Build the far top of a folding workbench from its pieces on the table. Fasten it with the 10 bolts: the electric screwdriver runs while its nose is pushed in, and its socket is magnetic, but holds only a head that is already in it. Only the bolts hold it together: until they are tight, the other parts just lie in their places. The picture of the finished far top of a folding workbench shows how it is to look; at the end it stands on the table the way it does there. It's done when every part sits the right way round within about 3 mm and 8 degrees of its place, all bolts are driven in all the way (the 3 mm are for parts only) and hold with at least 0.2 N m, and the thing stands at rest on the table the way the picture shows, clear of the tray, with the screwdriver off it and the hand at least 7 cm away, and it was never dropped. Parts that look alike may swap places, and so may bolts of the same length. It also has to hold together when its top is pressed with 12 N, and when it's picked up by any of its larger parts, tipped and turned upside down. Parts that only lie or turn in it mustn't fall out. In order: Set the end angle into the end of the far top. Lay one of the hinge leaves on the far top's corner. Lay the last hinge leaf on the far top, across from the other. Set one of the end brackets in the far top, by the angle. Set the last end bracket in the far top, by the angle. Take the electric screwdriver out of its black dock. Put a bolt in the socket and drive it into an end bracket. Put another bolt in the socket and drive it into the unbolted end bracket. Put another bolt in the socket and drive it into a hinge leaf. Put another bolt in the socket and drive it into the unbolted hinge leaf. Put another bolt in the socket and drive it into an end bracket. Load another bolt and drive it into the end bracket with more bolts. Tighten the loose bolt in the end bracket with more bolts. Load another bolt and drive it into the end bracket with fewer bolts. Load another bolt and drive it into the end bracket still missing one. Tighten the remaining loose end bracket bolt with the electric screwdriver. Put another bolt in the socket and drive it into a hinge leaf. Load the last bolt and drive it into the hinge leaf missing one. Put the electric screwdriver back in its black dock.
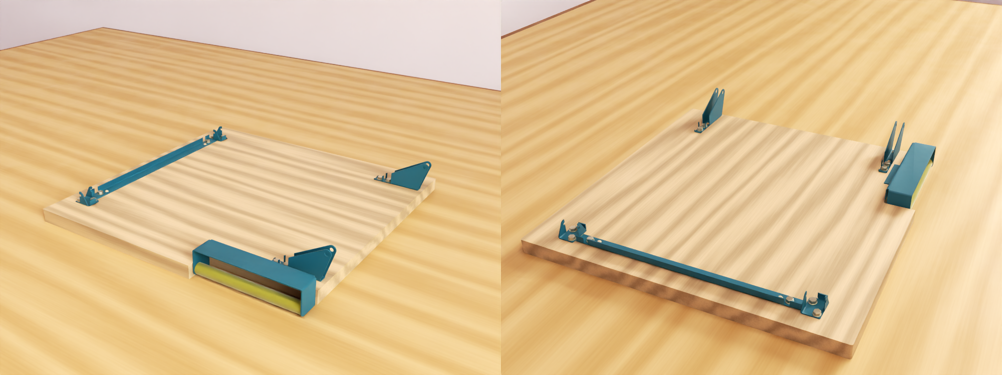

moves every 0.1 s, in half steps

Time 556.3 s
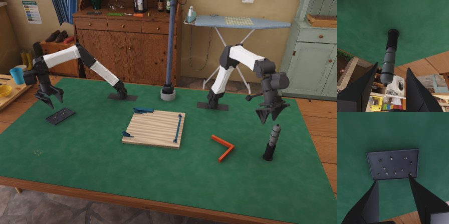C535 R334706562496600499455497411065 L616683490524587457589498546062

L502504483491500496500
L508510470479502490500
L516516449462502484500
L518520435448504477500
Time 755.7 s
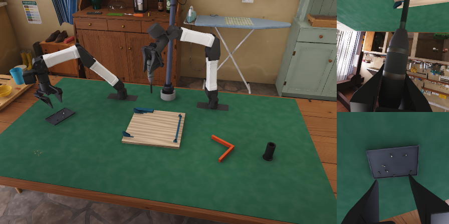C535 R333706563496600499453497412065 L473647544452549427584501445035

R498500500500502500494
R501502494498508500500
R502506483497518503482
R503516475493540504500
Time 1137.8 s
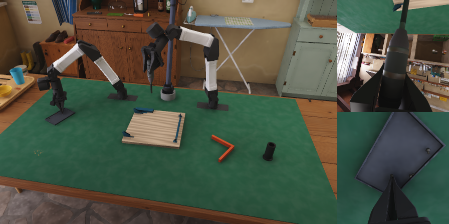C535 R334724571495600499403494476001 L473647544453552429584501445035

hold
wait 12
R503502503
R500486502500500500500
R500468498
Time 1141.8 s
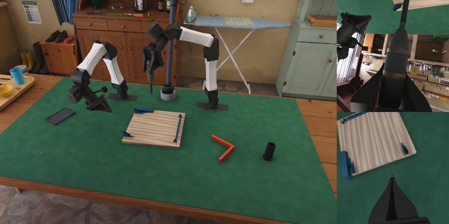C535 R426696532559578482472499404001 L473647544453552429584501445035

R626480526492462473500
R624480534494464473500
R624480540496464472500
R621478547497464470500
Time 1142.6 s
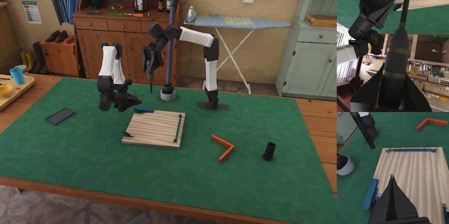C535 R466689547584553511514497401001 L473647544453552429584501445035

R580484558504476479500
R563488544503484485500
R543492527
R526494515501496496500
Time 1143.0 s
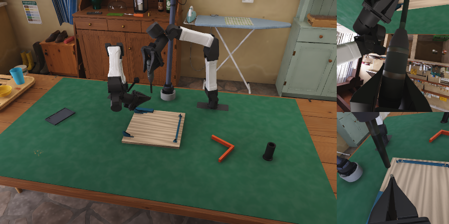C535 R476688554587546519523497403001 L473647544453552429584501445035

hold
hold
R503498503
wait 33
R500498502 L494468491
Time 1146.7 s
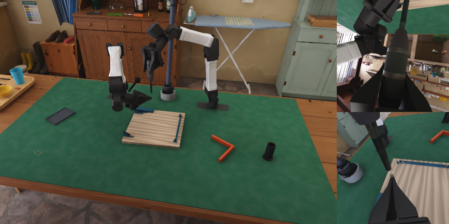C535 R476688554587546520523498403001 L473647544453552429584501446035

R500498500500500500500 L494476491493496516500
L492484493
L494486491
R500500500 L494478491
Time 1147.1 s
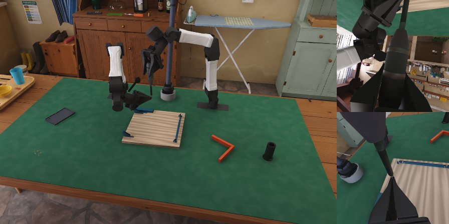C535 R476688554587546520523498403001 L473651543453552428584501446035

L493470495
R502494500500500498500 L495470497493498516500
R504488499501500494500 L497476495495498513500
R504484499 L499480496496498511500
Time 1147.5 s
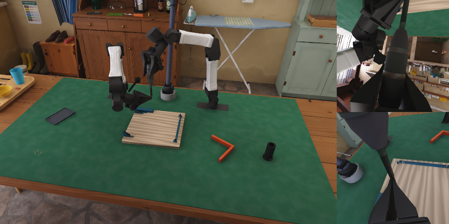C535 R476688554587545520523498403001 L473652543453552428584501446035

R503480497500502492500 L502482502496500509500
L502484502
L502484500497498507500
L504484499
L506484501
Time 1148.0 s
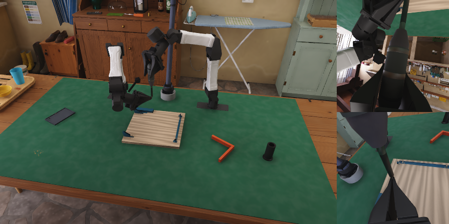C535 R476688554587545520523498403001 L473652544453551428584501446035

R502480498502502483500 L504486499
R502480498507504468500 L503492495499498504500
R504480501511502455500 L496494499499512504500
R506480501513502448500 L491492504499534504500
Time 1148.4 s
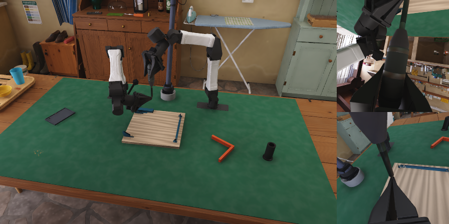C535 R477688555592533522524499403001 L473653544450552431582501442035

R506478499511504457500 L485490507499552504500
R503476493508506470500 L483488508499560504500
L484488512499564504500
L487488513499564506500
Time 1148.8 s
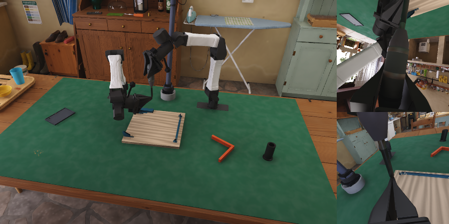C535 R477688555595520522523499403001 L471654546429553453557503418035

L487488515499564506500
L487490515499566504500
L489490515497566505500
L491490514497566507500
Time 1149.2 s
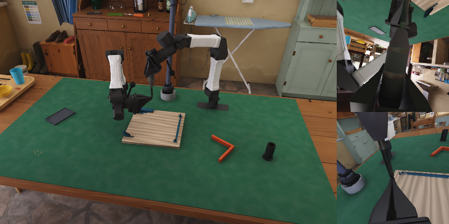C535 R477688555595521522523499403000 L470654549417553484521504402035

L495488513499564506500
L495488513499564506500
L496488509499552504500
L498490500
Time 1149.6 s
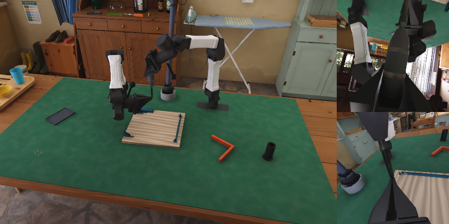C535 R477688555595521522523498403001 L470654552416553514487506401035

R501486496503504493500 L497484495495512507500
R502492498503502495500 L496476491492504510500
R502496502502500498500 L494470489492502512500
R500500502 L494466489490500512500
R500500502502500500500 L492464490490500512500
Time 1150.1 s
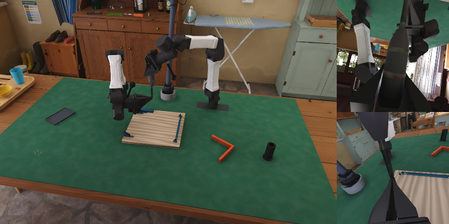C535 R477688555595521522523499403001 L470653552416552517484506401035

hold
hold
R500502502 L494464489
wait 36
R500502502500500500514
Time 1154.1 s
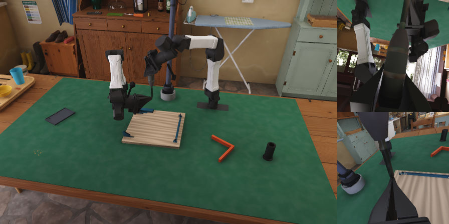C535 R477688555595521522523499403001 L470653552416552517484507401035

R500500502500500500511 L492462493491502514500
R502500502 L491460498493502516500
R500500500
L491460498
R498502498500500500500
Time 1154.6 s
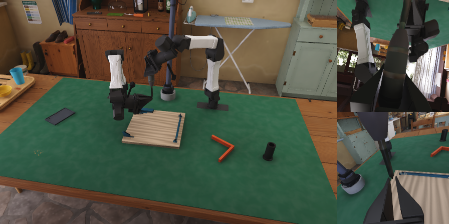C535 R477688555595521522523499403012 L470653553416552517484507402035

R491504496
R480506492500500502500
R465506489
R461504488
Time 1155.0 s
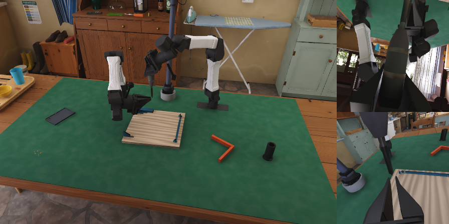C535 R474689554595521522523499403012 L470653552416552517484507402035

R463500490
R481502496499496506500 L495462485491496516500
R505506505497488513500 L497462468489488517500
R531520510494478528500 L505466438485472518500
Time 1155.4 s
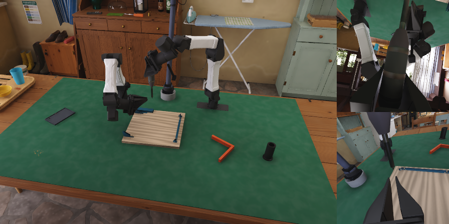C535 R471689553594524524525499403012 L470654551416552514487507401035

R552534513489470543500 L512468405483456518500
R571544505482468557500 L521470383482444518500
R582550492477476564500 L531470372480438521500
R589552474473488563500 L540474373480436523500
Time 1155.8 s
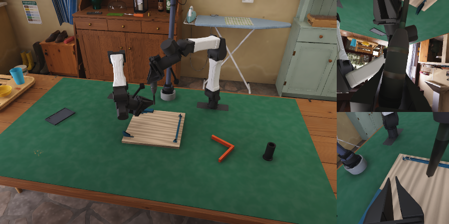C535 R481696554577552537542502409012 L474656533415551486518502402035

R592552461472498557500 L547478377481438525500
R592544453472508549500 L550486385481440527500
R592536451472514541500 L556496393479440527500
R577528459478514529500 L564504402478442529500
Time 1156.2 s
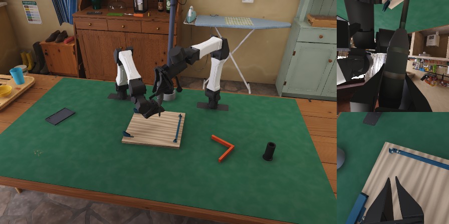C535 R497704547557579524539500408012 L484663514424545453552500415035

R557522469484512520500 L572506410478442529500
R535514482490508510500 L575504422478446529500
R519506492495504505500 L576502434476450530500
R509502494 L562500447477462527500
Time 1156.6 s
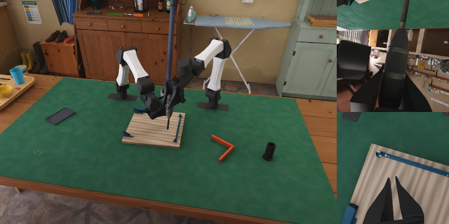C535 R504707544551585515534497406012 L498675502441538429577501437035

L544498458480474523500
L523490466
L509482474481496514500
L501472477
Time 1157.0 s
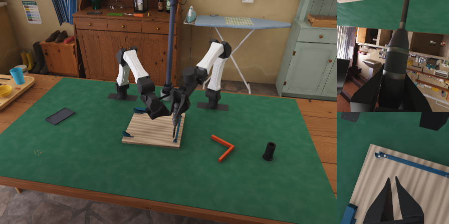C535 R504707543551585515534497406012 L506684498448535422584503446035

L495466479
L494458481
hold
hold
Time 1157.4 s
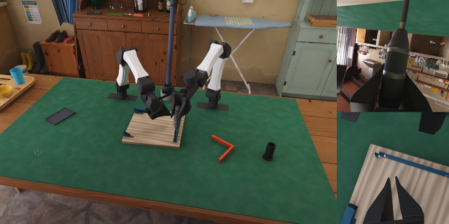C535 R504707543551585515534497406012 L507687498448535422584503446035

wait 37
L487448480
L486452481482500512500
L488460484484500512500
L493466487486500509500
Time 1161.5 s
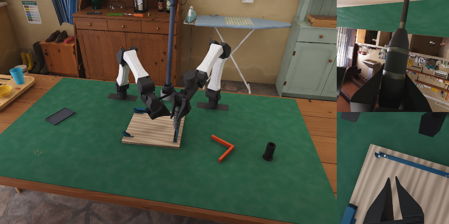C535 R504707543551585515534497406012 L506688498448536422584503446035

L495466489488500509500
L496464491488500509500
L497470495489500506500
L502478498493498504500
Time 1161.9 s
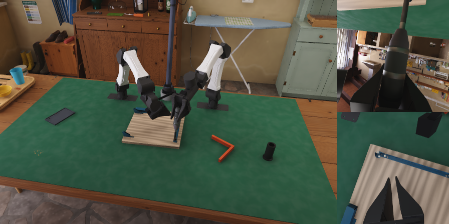C535 R504707543551585515534497406012 L506689499448536423583503445035

L506484499495498503500
L506488501497498503500
L503492503498500500500
L504492501
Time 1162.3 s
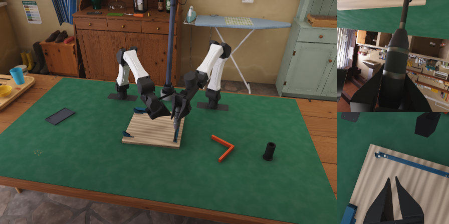C535 R504707543551585515534497406012 L507690499448536423583504445035

L503492497496498501500
L498490492495498503500
L497482486493498506500
L493474485491498506500
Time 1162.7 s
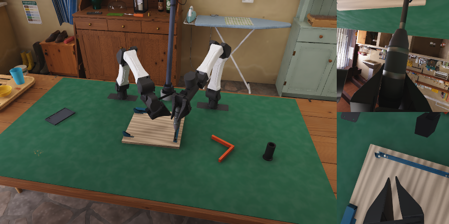C535 R504707543551585515534497406012 L507690499448536423584504445035

L493472485
L495472487491498506500
L495472487
hold
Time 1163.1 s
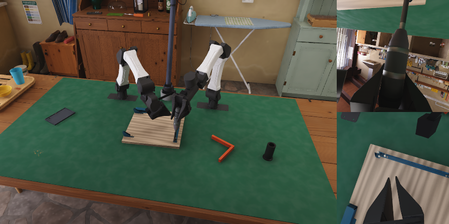C535 R504707543551585515534497406012 L507690499448536422584503446035

hold
hold
hold
hold
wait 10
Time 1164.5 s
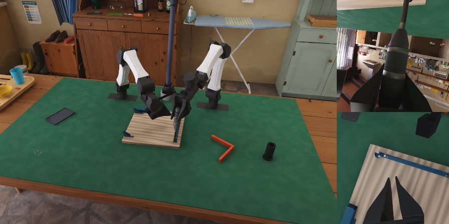C535 R504707543551585515534496406012 L507690499448536422584503446035

hold
hold
hold
hold
hold
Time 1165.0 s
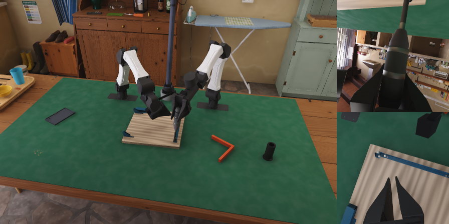C535 R504707543551585515534496406012 L507690499448536422584503446035

hold
hold
hold
hold
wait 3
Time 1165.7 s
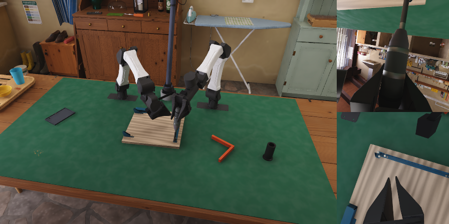C535 R504707543551585515534496406012 L507690499448536422584503446035

hold
hold
hold
hold
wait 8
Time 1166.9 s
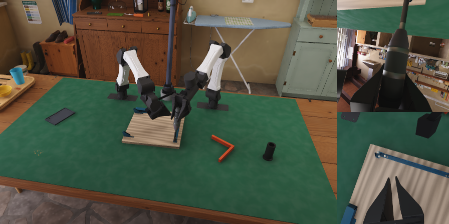C535 R504707543551585515534496406012 L507689499448536422584503446035

hold
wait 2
L493464487490500508500
L491446486484500512500
L490438482482500512500
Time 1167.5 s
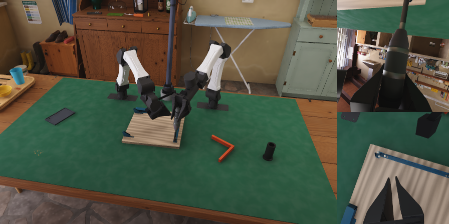C535 R504707543551585515534496406012 L507689498448536422584504446035

L491438477482496512500
L489438478
L491438475
L489444480
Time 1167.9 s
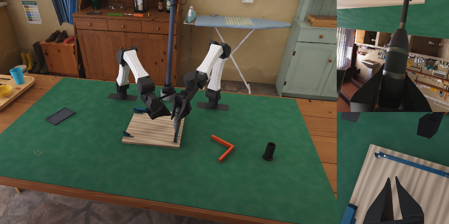C535 R504707543551585515534496406012 L507689498449536422584503447035

L491458486486500509500
L492470490490500508500
L488478501495504507500
L489484505497504507500
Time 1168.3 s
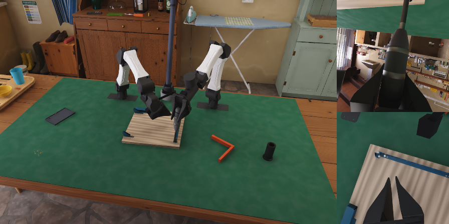C535 R504707543551585515534496406012 L506690499448536423584504446035

L489486505497504507500
L491486504497504507500
L489486505
L487486505497506507500
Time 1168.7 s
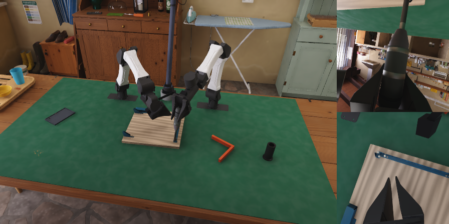C535 R504707543551585515534496406012 L506690499448536423584504445035

L487488507499506506500
L486488509500506508500
L486490509
L486490509502506508500
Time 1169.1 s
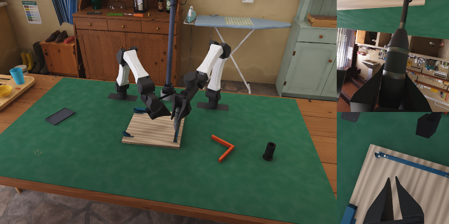C535 R504707543551585515534496406012 L506690499448536423584504445035

hold
L487488507499506506500
L495486497497500505500
L498484492495498503500
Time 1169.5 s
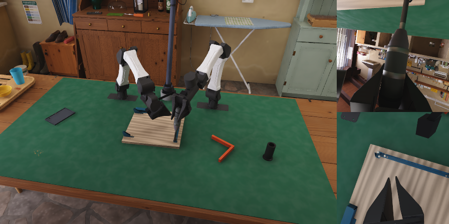C535 R504707543551585515534496406012 L507690498448536422584503446035

L496484493
hold
hold
hold
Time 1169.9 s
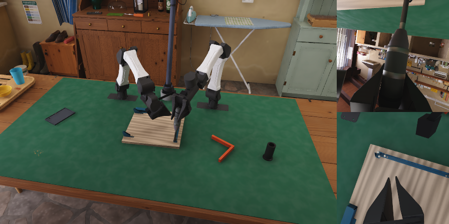C535 R504707543551585515534496406012 L507690498448536422584503446035

hold
hold
hold
hold
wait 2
